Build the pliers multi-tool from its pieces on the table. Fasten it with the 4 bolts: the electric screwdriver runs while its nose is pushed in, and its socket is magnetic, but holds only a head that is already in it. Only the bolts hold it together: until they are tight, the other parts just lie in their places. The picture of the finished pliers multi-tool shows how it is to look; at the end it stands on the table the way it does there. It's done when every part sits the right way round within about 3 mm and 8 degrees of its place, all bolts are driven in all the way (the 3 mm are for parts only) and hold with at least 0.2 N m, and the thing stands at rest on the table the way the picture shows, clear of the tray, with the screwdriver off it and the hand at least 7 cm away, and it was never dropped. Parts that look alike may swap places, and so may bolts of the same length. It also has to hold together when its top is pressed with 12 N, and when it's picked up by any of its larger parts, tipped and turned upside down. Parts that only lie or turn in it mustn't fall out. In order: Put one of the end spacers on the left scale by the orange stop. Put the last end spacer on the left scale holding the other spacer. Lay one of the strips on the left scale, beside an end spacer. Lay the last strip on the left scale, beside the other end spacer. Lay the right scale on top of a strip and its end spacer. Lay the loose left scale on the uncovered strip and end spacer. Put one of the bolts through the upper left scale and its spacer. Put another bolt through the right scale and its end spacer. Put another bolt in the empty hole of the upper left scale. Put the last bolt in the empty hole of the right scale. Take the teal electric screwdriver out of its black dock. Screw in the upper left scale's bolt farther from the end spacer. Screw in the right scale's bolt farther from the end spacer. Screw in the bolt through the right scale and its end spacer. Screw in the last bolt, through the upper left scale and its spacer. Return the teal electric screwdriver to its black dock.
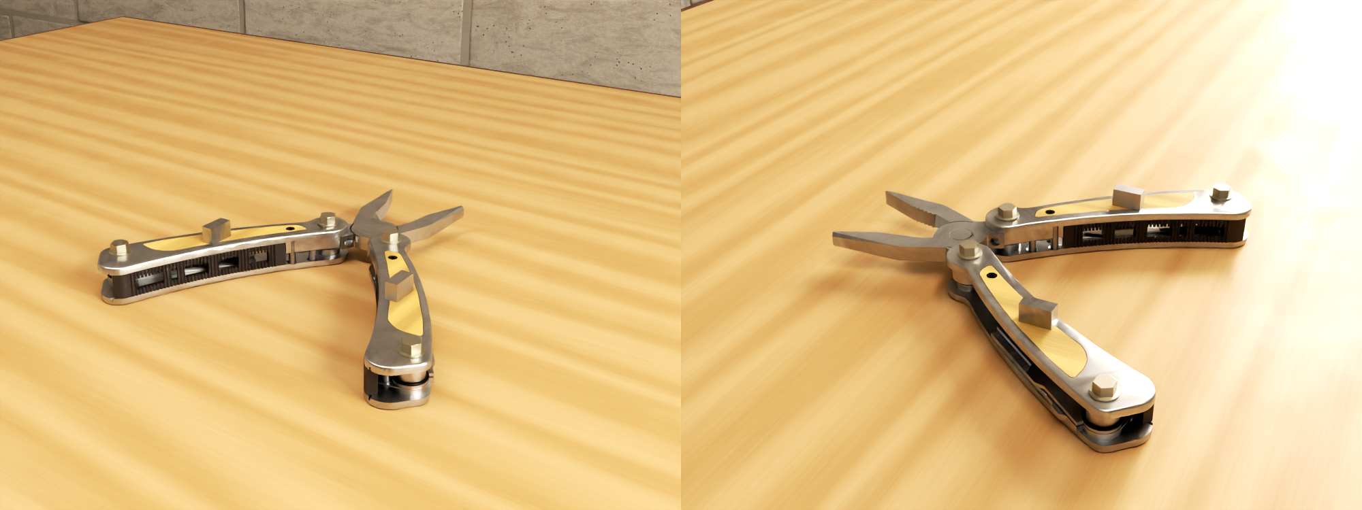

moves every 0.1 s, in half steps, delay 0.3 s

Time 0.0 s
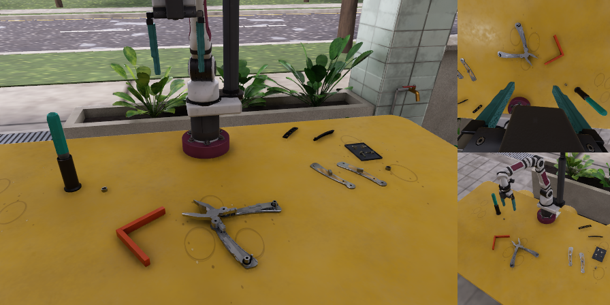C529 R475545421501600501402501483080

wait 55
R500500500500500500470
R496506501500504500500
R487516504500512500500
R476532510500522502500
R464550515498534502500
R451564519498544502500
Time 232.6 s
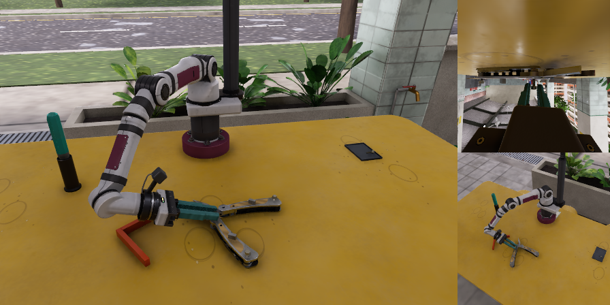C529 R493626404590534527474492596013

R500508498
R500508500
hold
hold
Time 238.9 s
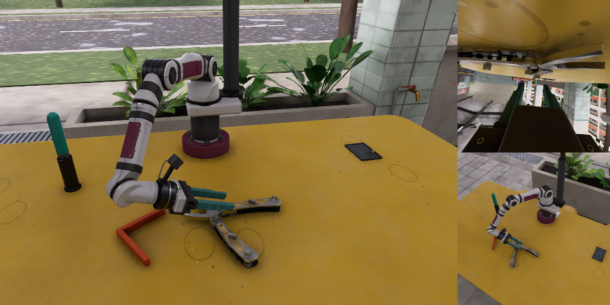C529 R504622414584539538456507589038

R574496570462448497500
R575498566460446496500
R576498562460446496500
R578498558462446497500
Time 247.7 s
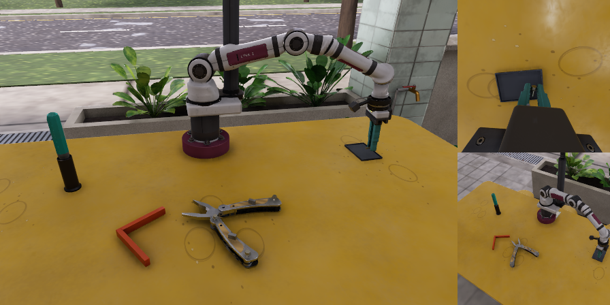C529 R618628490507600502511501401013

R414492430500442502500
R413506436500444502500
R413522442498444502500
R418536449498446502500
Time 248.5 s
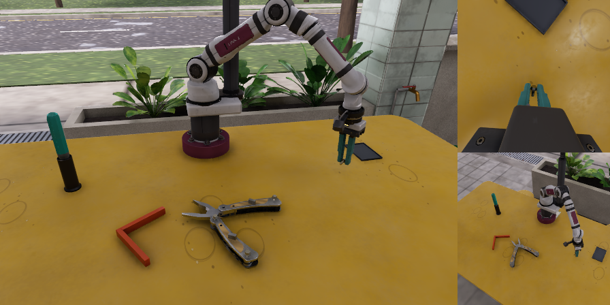C529 R585630465505600507577500436013

R493520495
R498512498
R502506500
R502502502500500500514
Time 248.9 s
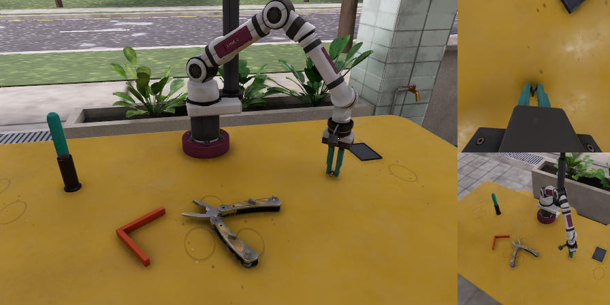C529 R579636462503600506584501445013

R502502502500500500510
hold
R500500500
hold
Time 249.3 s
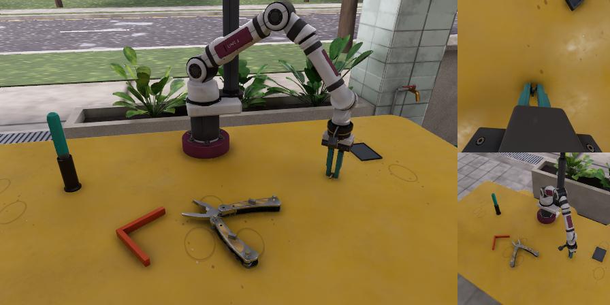C529 R579637463503600506584501445023

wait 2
R500498500
R500492500
R500484500
R500480500
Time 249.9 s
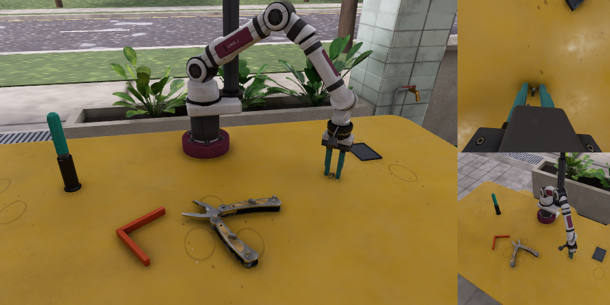C529 R579637463503600506583501445023

R500482500
R500488500
hold
hold
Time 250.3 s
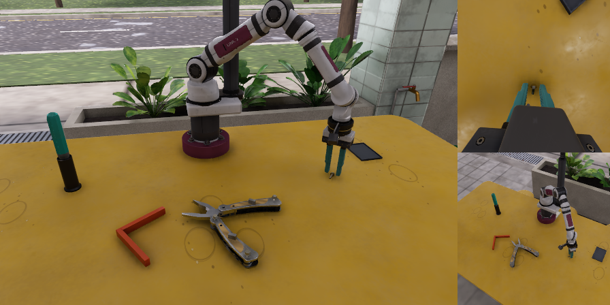C529 R579634463503600506583501445023

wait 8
R500500500500500500514
R500500500500506500500
R500500500500516500500
R500498500500532500500
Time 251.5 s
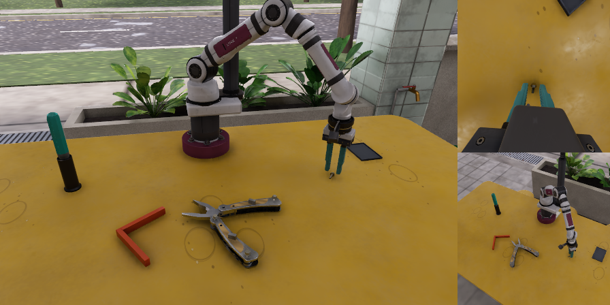C529 R579633463503600506583501445027

R500498500500548500500
R500498500500564500500
R500498500500578500500
R502498498500584498500
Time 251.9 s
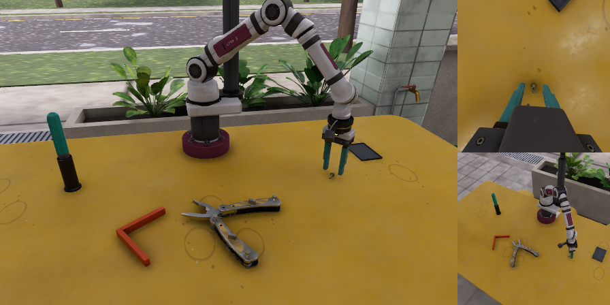C529 R580633463504600505570501428037

R502498500500586498500
R502496500500586498500
R500496500500586498500
R500496500500586498500
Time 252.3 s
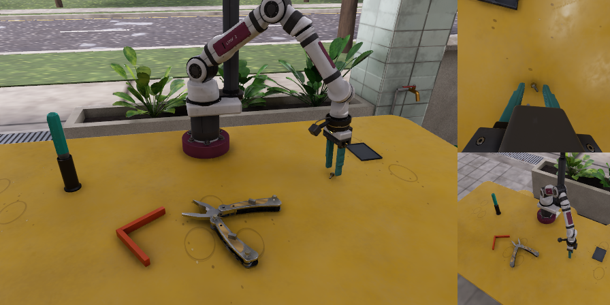C529 R580632463507600502518500402037

R500496500500586498500
R500498500498584498500
R500500498497584495500
R500500498497586495500
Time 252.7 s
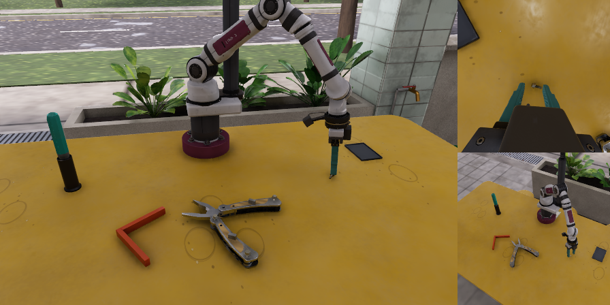C529 R581631462508600497457501410037

R500498500496584497500
R500498502494584497500
R500498500493584496500
R500498500490582498500
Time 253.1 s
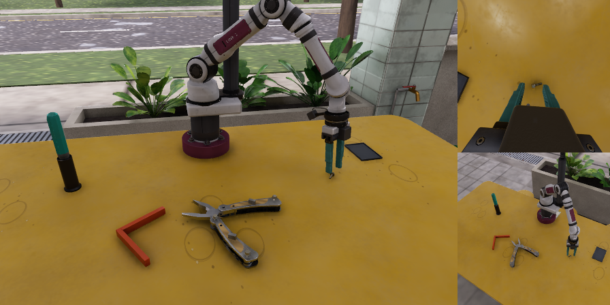C529 R581631462506599490413501451037

R500498502490580500500
R500498502489574502500
R500498502489568502500
R500498502491556502500
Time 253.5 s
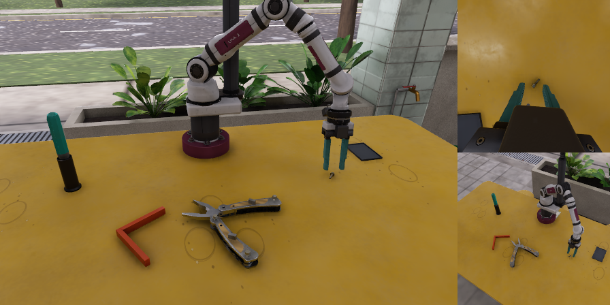C529 R581631462499598482400500509037

R500498500493544503500
R500498500496532501500
R500500500496520501500
R500500502498510500500
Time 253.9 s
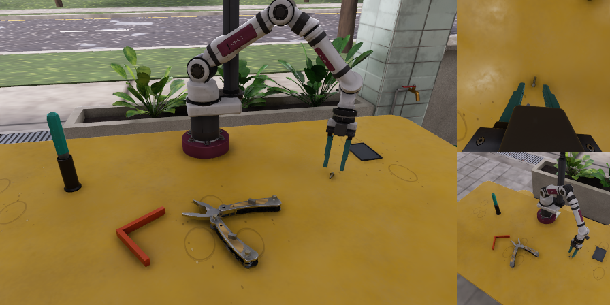C529 R580630462488597478413500549037

R502500502500504500500
hold
hold
hold
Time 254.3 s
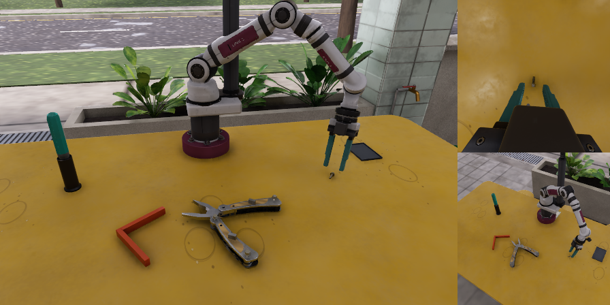C529 R580630462485596478418500557037

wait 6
R500500500500500500479
hold
R500502500
R500504498
R500506498
R500506498
R500508500500502500500
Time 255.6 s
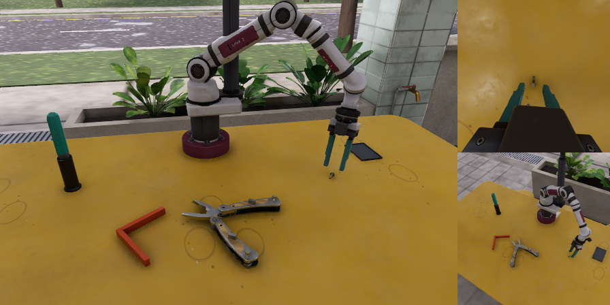C529 R580630462485596478418500557037

R500510500
R500510500
R500510498
R500512498
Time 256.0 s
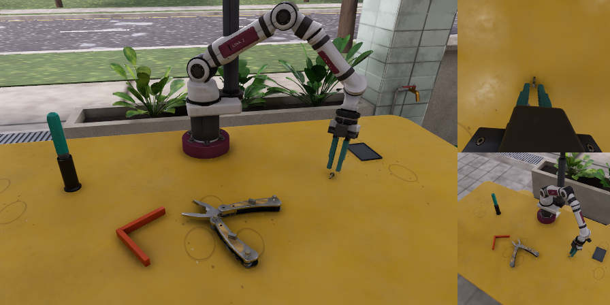C529 R580632462485596479419500558016

R500512500
R500512502
R500510502
R500508500
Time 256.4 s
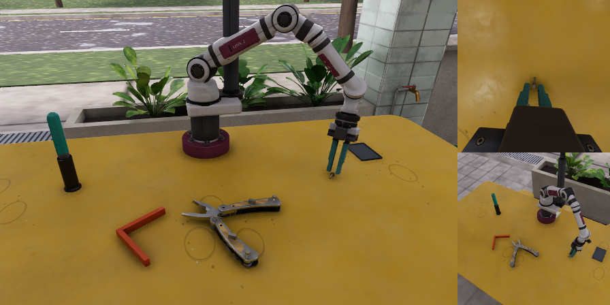C529 R580634462485596478419500558016

hold
hold
R500500500500500500483
hold
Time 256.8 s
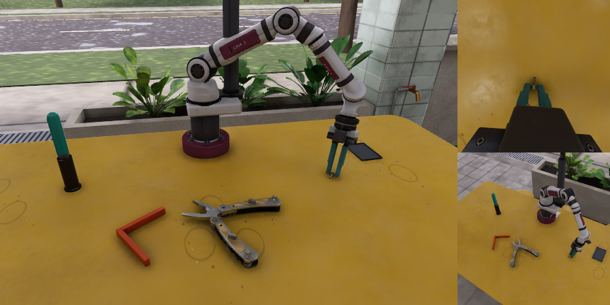C529 R580636462485596478419500558016

hold
hold
hold
hold
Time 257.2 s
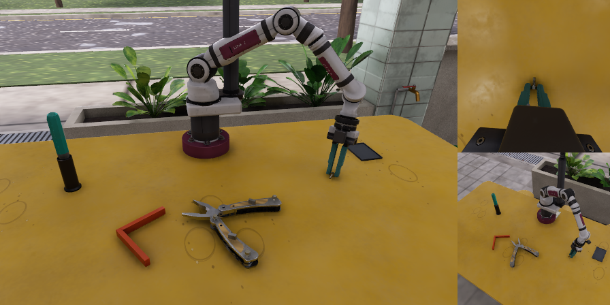C529 R580636462485596478419500558013

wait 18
R500498500
R500492500
R496482499500502498500
R487470495505502497500
R474460489509504494500
R461448482514506491500
R452444474519510487500
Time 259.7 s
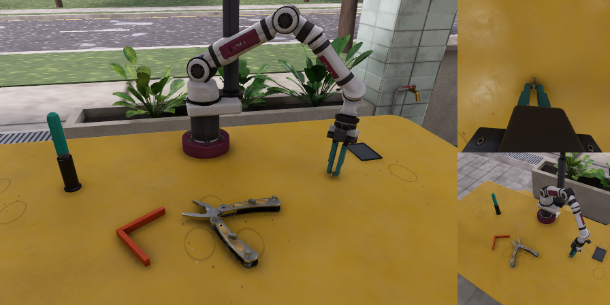C529 R580634462486597479419501559013

R441446466521512486500
R432454460524512482500
R425466457526512481500
R421476454529514479500
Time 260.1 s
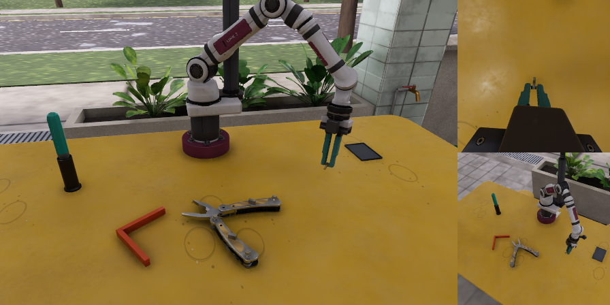C529 R571623457494599490422501563013

R421482454527514477500
R419488454527514475500
R415492453527516475500
R414496452526516472500
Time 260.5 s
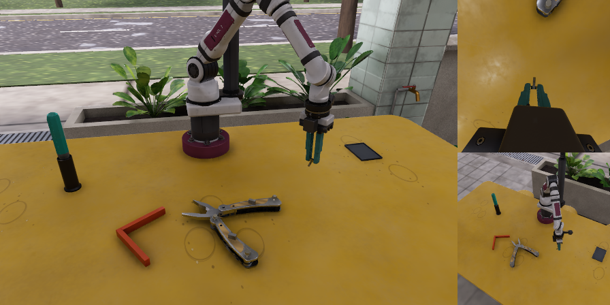C529 R556616448510599509428501570013

R415498455524514472500
R419500458524514472500
R419504456524514472500
R420508452524514470500
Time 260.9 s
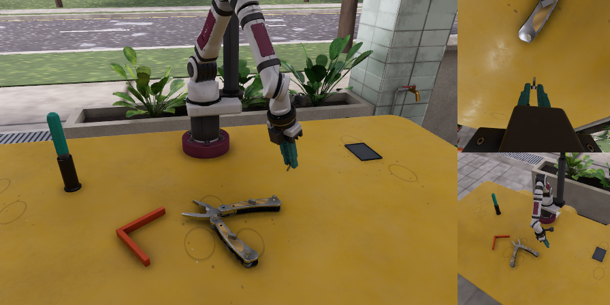C529 R539614438532591525437501577013

R418510451522514470500
R415514453520514469500
R415520453518514469500
R419526454518514469500
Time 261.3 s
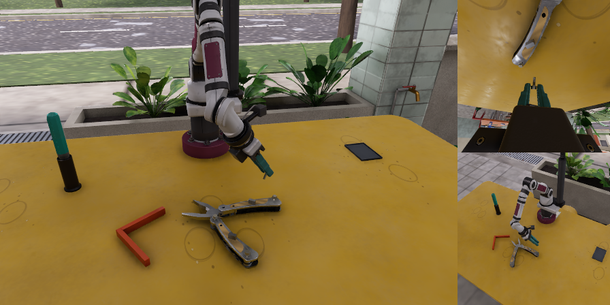C529 R522615429554576535445500583013

R430526460516514472500
R445524469512512478500
R461518480507508483500
R476512489504504491500
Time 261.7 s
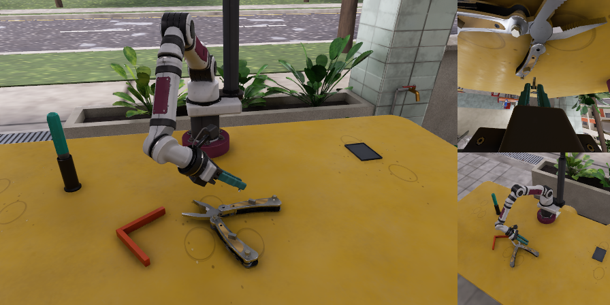C529 R505619419573557538453500588013

R489506494501502496500
hold
hold
hold
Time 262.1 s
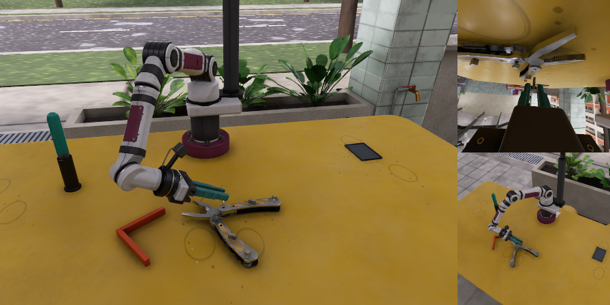C529 R497622415580547537458500591013

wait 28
R500502500
R500504500
R500508502
R500512502
R502512502
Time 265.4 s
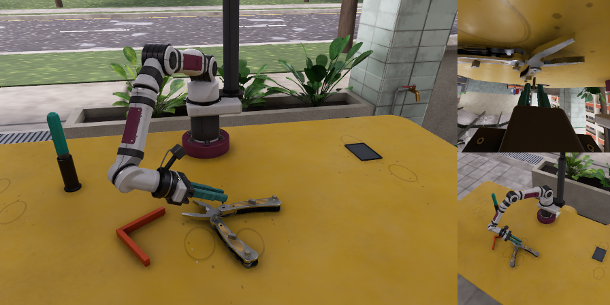C529 R497622415580547537458500591013

R502510500
R502508498
R500508498
R500506500
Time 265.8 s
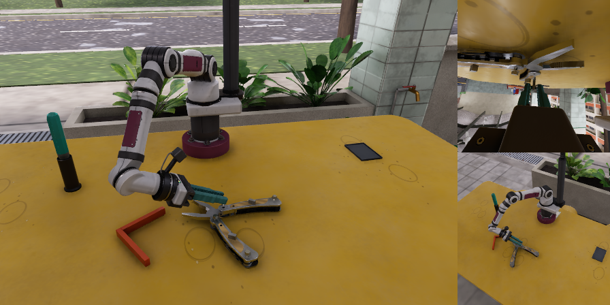C529 R497624416580547537458500591013

R502502500
R504500503
R500500502
R498500502
